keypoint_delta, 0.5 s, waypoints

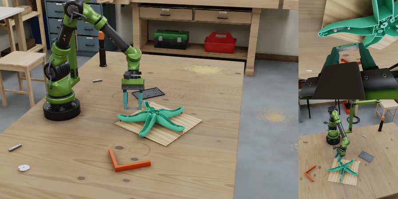R -75 718 1412, -3 91 -41, 100 0 -6, 51. Camera 809, 0 44 90, 100 1 0

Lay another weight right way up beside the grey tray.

R529510627528480454516480478
